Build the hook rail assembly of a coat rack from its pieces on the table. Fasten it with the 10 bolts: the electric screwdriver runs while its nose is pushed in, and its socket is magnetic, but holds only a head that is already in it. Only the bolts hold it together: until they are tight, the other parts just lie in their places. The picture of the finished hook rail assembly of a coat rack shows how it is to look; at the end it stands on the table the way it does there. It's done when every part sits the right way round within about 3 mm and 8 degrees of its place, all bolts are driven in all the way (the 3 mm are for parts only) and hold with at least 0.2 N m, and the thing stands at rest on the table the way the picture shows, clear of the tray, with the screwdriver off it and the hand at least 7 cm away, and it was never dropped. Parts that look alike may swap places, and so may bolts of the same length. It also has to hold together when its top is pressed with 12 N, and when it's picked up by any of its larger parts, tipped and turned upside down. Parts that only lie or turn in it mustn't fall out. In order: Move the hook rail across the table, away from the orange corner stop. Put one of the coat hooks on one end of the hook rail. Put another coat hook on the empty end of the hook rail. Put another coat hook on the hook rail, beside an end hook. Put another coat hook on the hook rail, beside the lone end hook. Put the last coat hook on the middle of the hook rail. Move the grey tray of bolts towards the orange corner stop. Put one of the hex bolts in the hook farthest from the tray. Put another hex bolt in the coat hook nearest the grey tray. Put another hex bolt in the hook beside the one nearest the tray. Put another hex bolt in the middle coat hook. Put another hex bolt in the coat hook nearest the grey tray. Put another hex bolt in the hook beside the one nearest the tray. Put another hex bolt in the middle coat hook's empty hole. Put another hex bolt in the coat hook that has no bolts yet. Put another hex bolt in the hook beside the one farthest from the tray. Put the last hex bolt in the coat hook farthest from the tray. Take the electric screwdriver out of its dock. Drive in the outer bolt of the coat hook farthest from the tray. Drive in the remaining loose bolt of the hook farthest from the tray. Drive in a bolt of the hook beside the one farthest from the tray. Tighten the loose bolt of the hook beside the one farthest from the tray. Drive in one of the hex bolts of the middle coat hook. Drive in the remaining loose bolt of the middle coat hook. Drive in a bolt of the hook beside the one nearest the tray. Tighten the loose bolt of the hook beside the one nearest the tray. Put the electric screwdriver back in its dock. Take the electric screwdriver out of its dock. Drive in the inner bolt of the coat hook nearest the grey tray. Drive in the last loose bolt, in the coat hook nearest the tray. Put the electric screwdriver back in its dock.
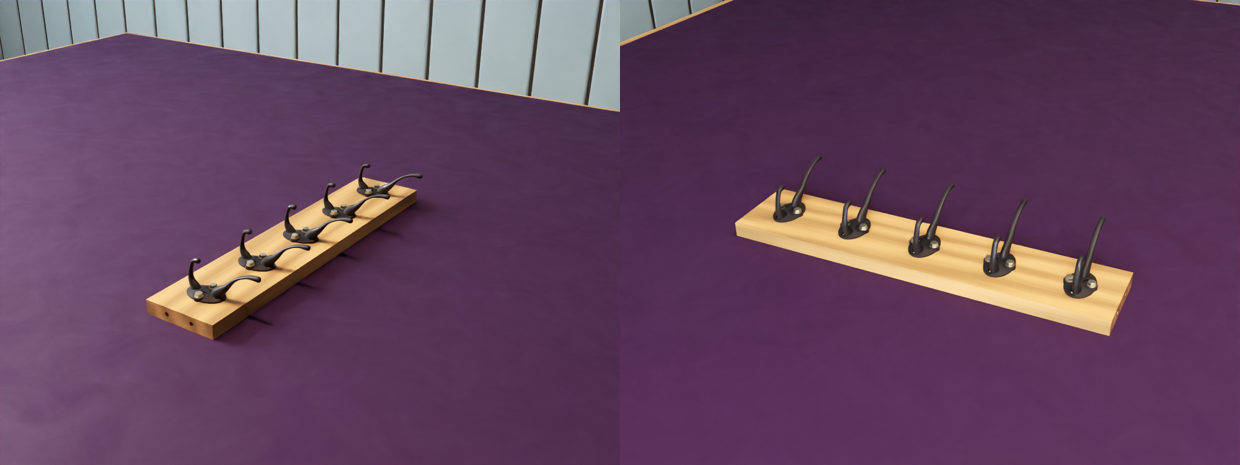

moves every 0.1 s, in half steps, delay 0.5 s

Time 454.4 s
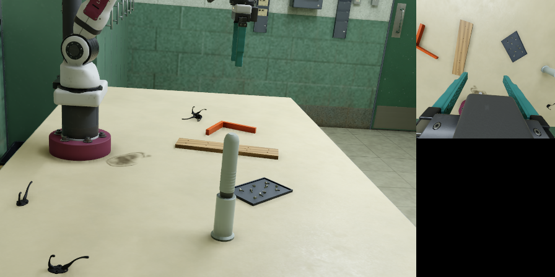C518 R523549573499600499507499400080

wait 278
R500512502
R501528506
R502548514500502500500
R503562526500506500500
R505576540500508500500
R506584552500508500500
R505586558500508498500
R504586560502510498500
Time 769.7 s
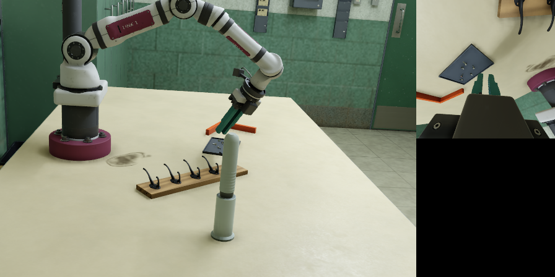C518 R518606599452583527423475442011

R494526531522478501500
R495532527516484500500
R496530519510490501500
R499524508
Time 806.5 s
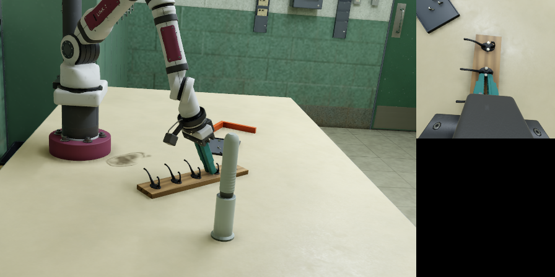C518 R511616552534590527564499423006

hold
hold
hold
hold
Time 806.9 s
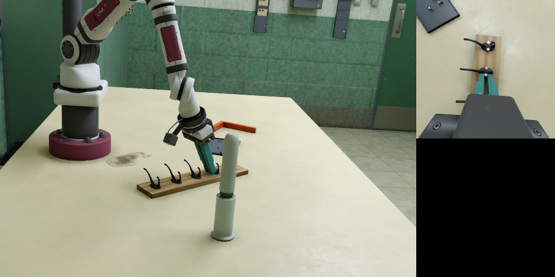C518 R511616552534590527564499423006

hold
hold
hold
hold
hold
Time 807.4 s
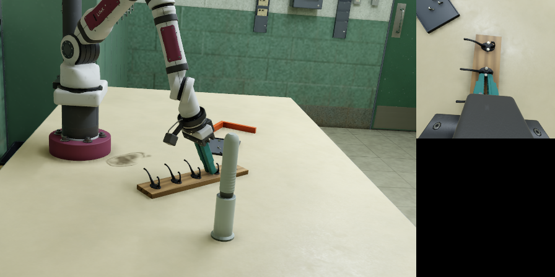C518 R511616552534590527564499423006

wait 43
R500500500500500500514
R500500500500500500505
hold
hold
R500498500
R496486497
R491470495
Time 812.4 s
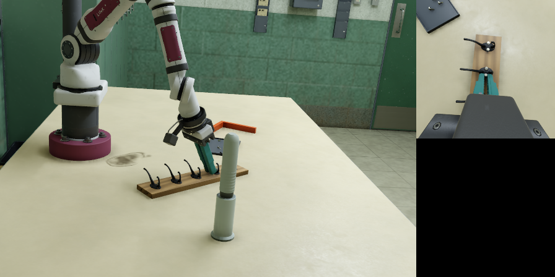C518 R511616552534590527564499423006

R494460501496494500500
R499458510490488501500
R505468522482482500500
R508478529476476501500
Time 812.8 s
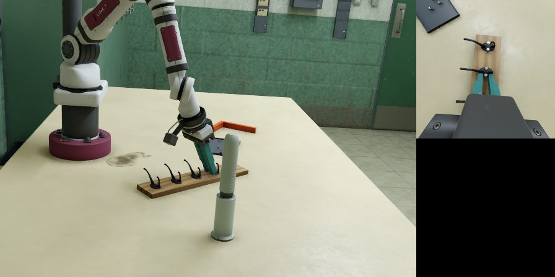C518 R511616552534590527564499423011

R510484533474472501500
R512488533474470501500
R512492533476472501500
R512494535476472501500
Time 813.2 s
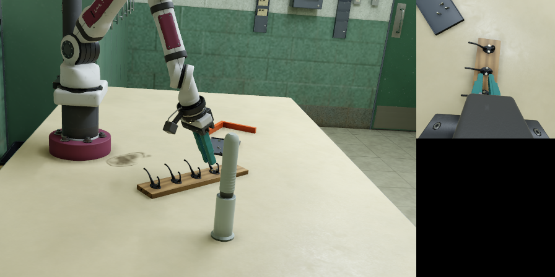C518 R509609552532591525567496426011

R513494537474472501500
R511496537474472501500
R511498539474472501500
R511498539474472501500
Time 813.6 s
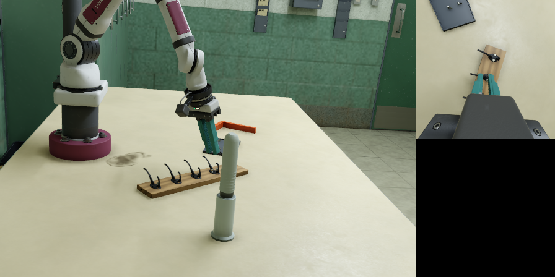C518 R511605559528595513580484442011

R509498541474472499500
R509500541476472499500
R509502543476472501500
R507502541474472501500
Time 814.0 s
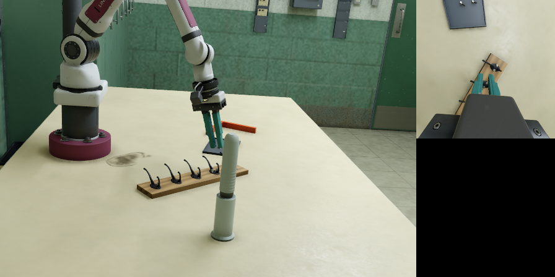C518 R513605566526597500590476463011

R507504541474472499500
R505504542474472499500
R505504542474472501500
R503506540474472501500
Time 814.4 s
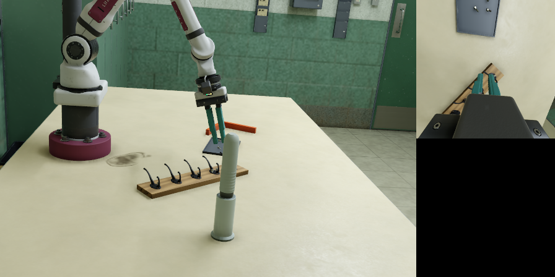C518 R515605575527595487595471487011

R501508540476472501500
R501508542476472501500
R501508542474472501500
R501508540474472499500
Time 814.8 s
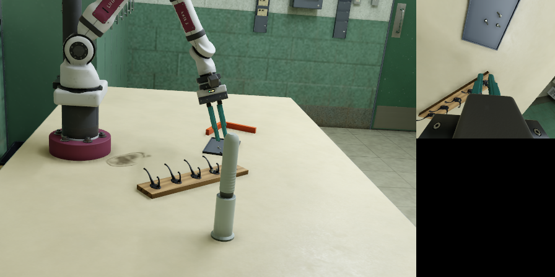C518 R516606583530592476595471509011

R501510538474472501500
R498510534474472501500
R498514534476472501500
R496518535476472501500
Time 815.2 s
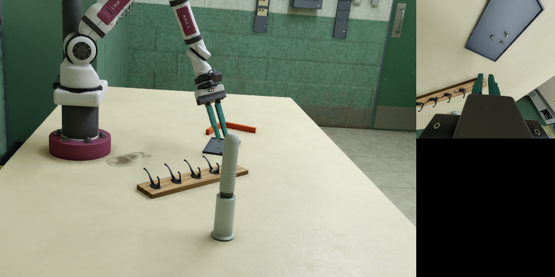C518 R516607592536586464590477536011

R496524533478476501500
R496528529482480500500
R499528520490488499500
R499524508496494500500
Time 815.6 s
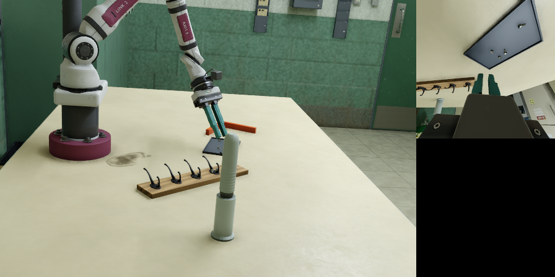C518 R516609600544578455581487557011

R500514502
hold
R500500500
hold
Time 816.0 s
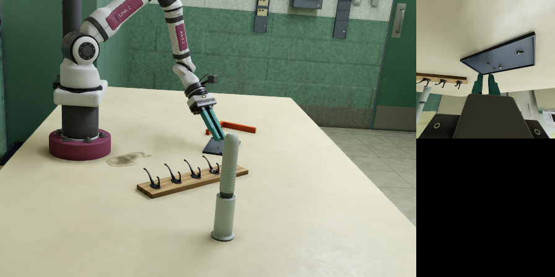C518 R515614607552570452570498572011

hold
hold
hold
hold
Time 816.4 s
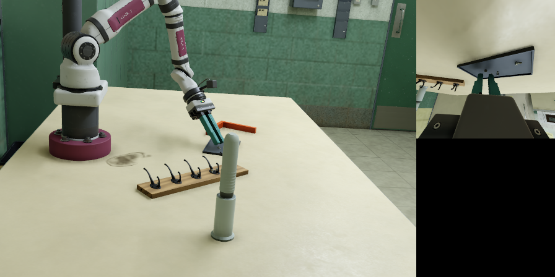C518 R515618608553570452568500574011

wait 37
R500502500
R502506498
R502512498
R502512498
R502510500
R500508500
R500506500
hold
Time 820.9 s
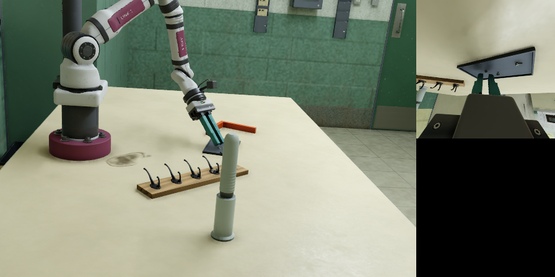C518 R515618607553570452568500574011

R500502498500500500489
hold
hold
hold
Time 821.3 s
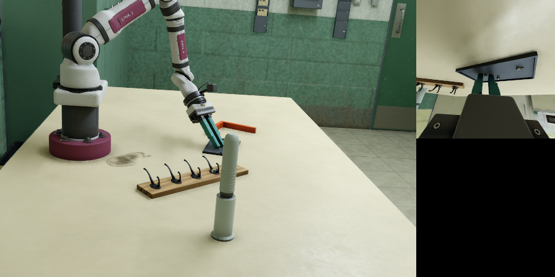C518 R516620607553570452568499574011

hold
hold
hold
hold
hold
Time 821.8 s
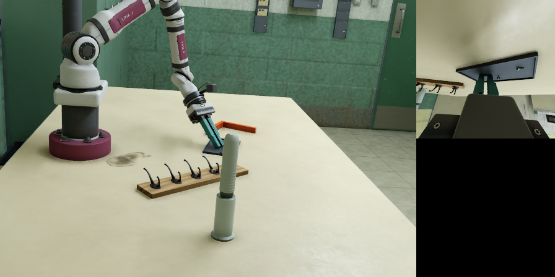C518 R516620607553570452568499574006

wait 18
R502490498
R501472496502502500500
R502454484508508501500
R500446468516516500500
R501448460520522499500
R501458460524526499500
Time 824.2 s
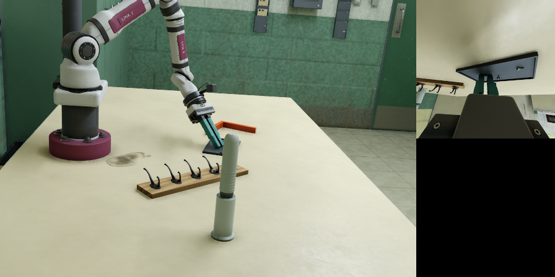C518 R516620607553570452568499574006

R499466460524528499500
R499470458524528499500
R498474456524528499500
R496478454526528499500
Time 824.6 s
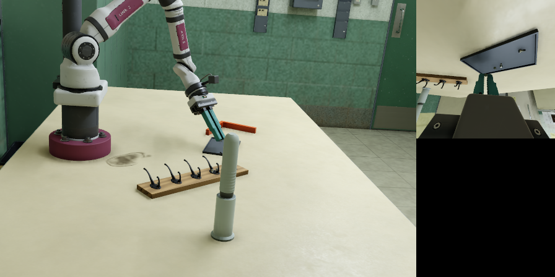C518 R516614605551572453570496571006

R494480454526526499500
R492484453524526501500
R492488453524526501500
R490492453526528499500
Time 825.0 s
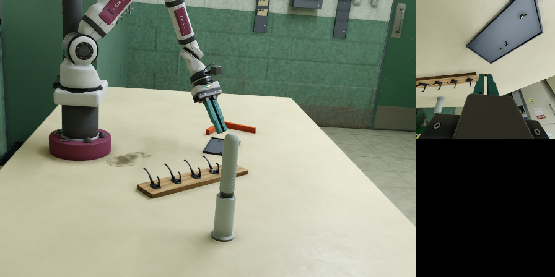C518 R516604595542581459583483553006

R488492453526528499500
R486492453524526501500
R486494453524526501500
R486494451524528499500
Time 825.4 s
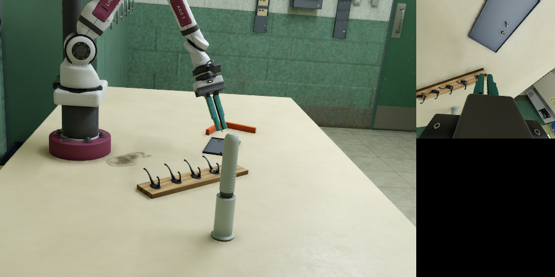C518 R515600586535588468592475531006

R484496452524528499500
R482500452526526501500
R480500452526526501500
R480500454526528499500
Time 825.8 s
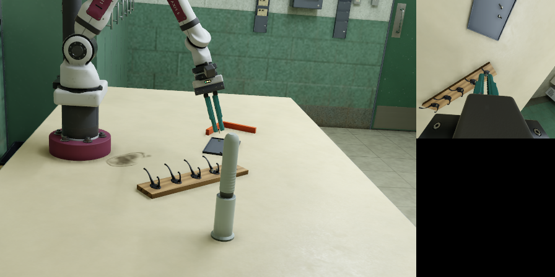C518 R513598576530593479595471507006

R480502456524528499500
R478504456524526501500
R477508459524526501500
R477510461526526499500
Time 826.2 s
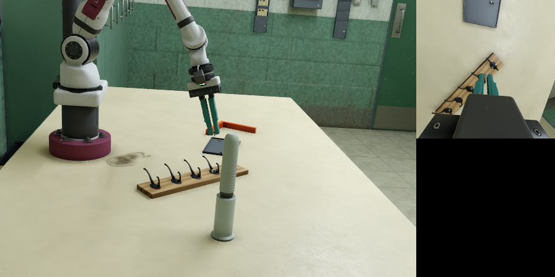C518 R510597566528596491594471483006

R479516462526526499500
R481520462524526499500
R481526464524528501500
R480530466524528501500
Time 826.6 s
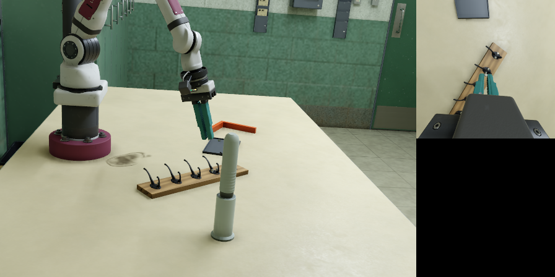C518 R506597557528596505588476460006

R478540472522524499500
R481548476520520499500
R490548483512514500500
R497540494506508501500
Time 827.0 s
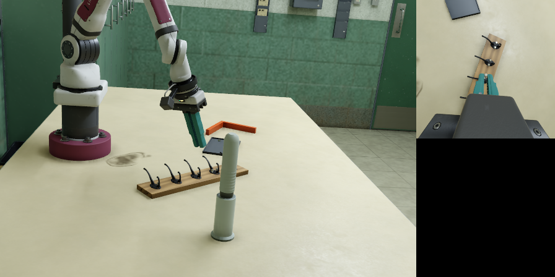C518 R501599548531593518579485440006

R502528502
R504518503
R502510502
hold
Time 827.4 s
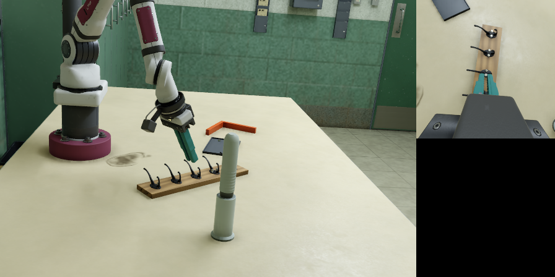C518 R498607542535589528566497425006

hold
hold
hold
hold
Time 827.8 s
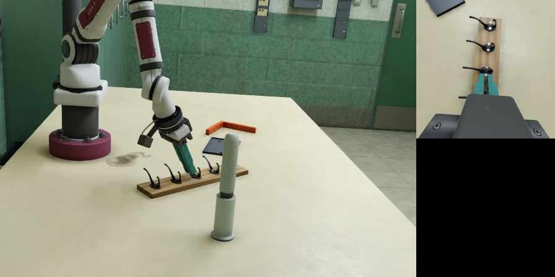C518 R498614541536589529564500423006

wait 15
R500502500
R502504502
R504506500
R504506500
R502506500
hold
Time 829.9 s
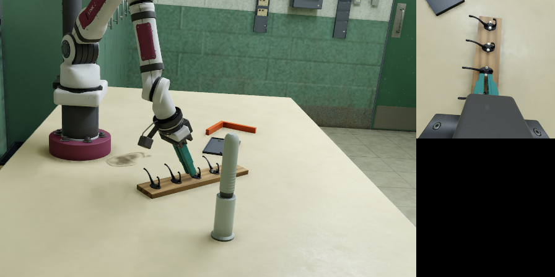C518 R498614541536589529564500423006

R500504500
R502504502
hold
R502504502
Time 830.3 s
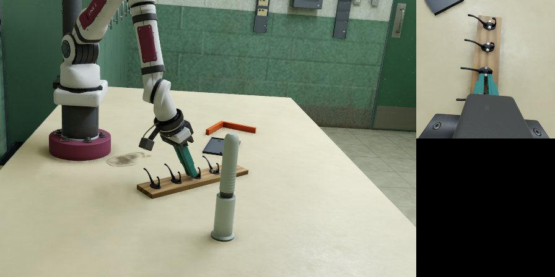C518 R498615541536589529564500423006

hold
R502504504
hold
R500506502
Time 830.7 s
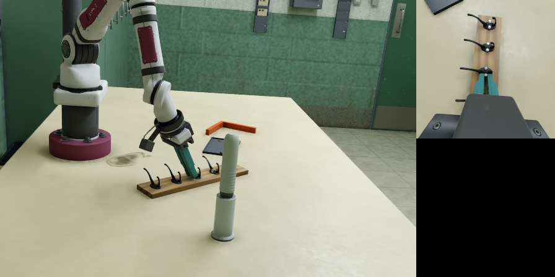C518 R499616542536589529564500423006

R500508500
hold
hold
hold
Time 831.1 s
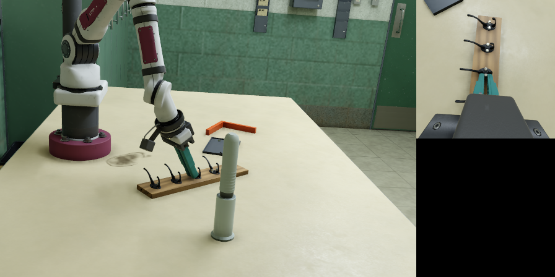C518 R499616542536589529564500423006

hold
hold
hold
hold
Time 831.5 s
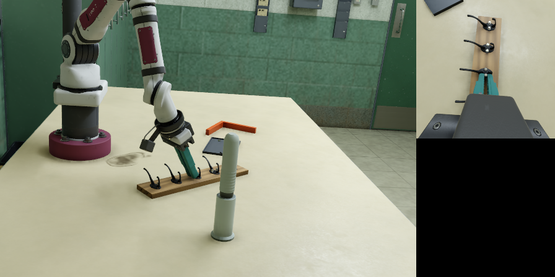C518 R499616542536588530564500423006

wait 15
R498506500
R498504500
R498502500
R496502500
hold
R496502500
R498502500
hold
R498502500
R500502500
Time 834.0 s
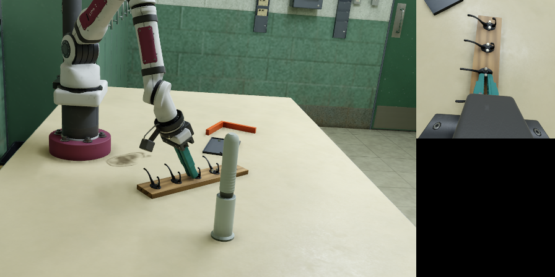C518 R499616542536589529564499423006

hold
R502502500
hold
hold
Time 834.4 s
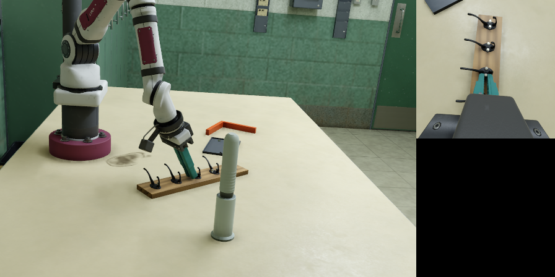C518 R498616542536589529564499423006

R500502500
hold
hold
hold
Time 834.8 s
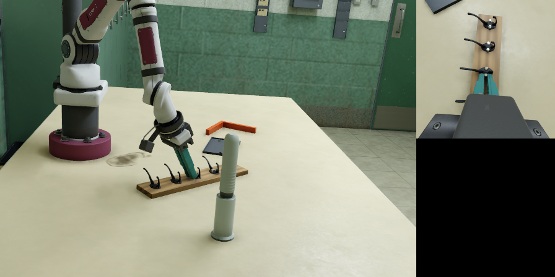C518 R498617542536589529564500423006

hold
hold
hold
hold
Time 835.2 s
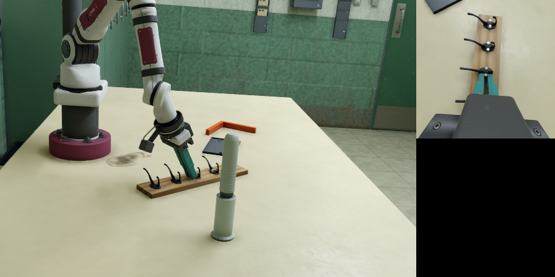C518 R498617542536589529564500423006

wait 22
R500502500500500500514
R500502500500500500505
hold
hold
R498496500
R494480497
R493466495500502502500
R498460500502508504500
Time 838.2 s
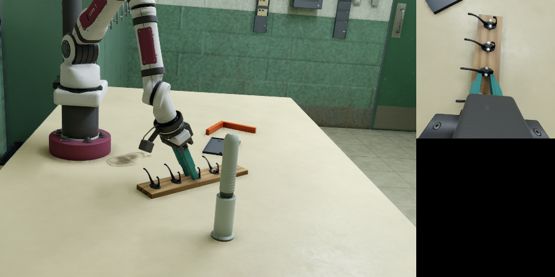C518 R498617542536589529564500423017

R505462511509514507500
R515470520514522512500
R519478526516528514500
R522486528516530516500
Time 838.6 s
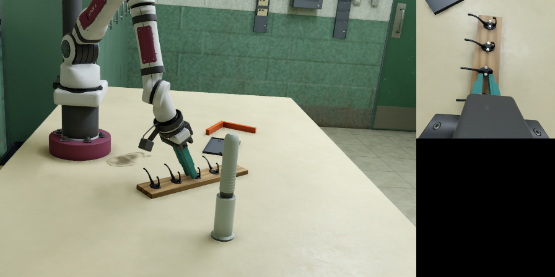C518 R498615541536589529564499423011

R520490528518530516500
R520492528518530514500
R518492528516530514500
R518492530516530514500
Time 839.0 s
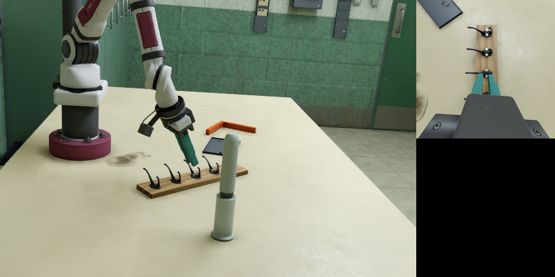C518 R499607543534589530556507417011

R518492532518530514500
R520494534518530516500
R520496534516530516500
R518498534516530514500
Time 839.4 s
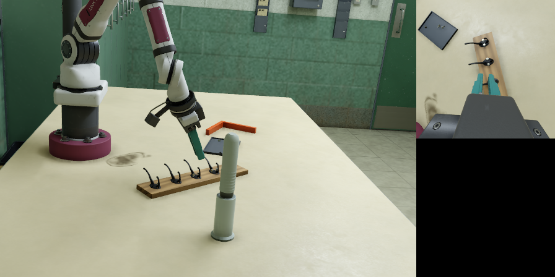C518 R504605549531589533534522409011

R518496534518530514500
R518496534518530514500
R517496536516530514500
R517498536516530514500
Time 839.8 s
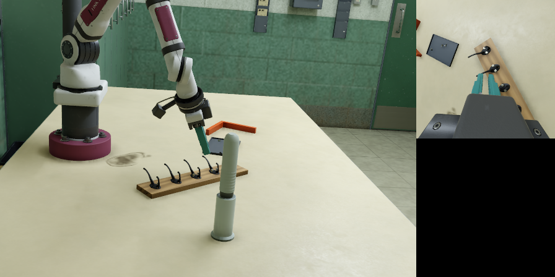C518 R508603554529588537513534407011

R517498536518528514500
R515498538518528514500
R515500538518530516500
R515500538516530516500
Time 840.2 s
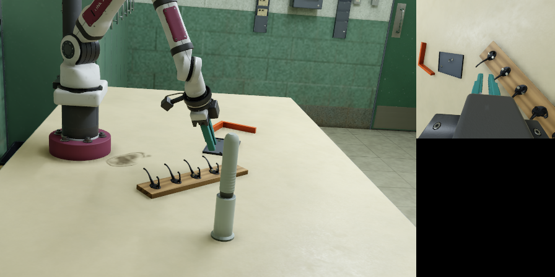C518 R512603562528587541485546412011

R515500538516530514500
R513500541516530514500
R511500541518530514500
R509500541518530514500
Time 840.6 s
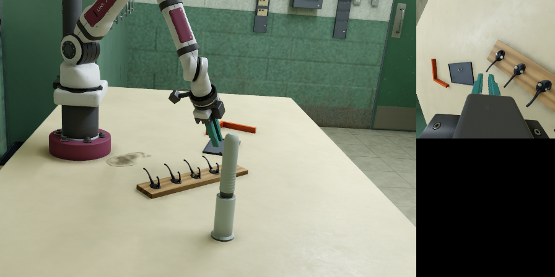C518 R516602569528585545462553424011

R507500541518530514500
R505502540516530516500
R505502540516530516500
R505504542516530514500
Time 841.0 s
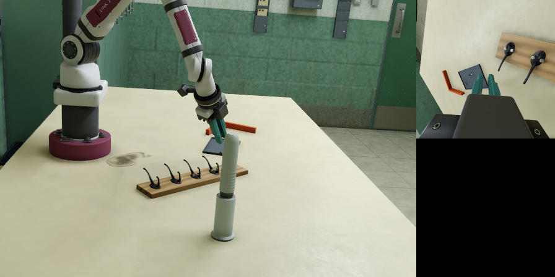C518 R519603577528583549441555441011

R505504542518530514500
R503504542518528514500
R501504542518528514500
R501504542516530516500
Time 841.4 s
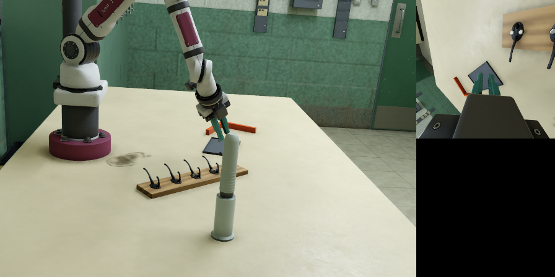C518 R521603585531580552424553463011

R499504540516530516500
R499506538516530514500
R499506538518530514500
R499506538518530514500
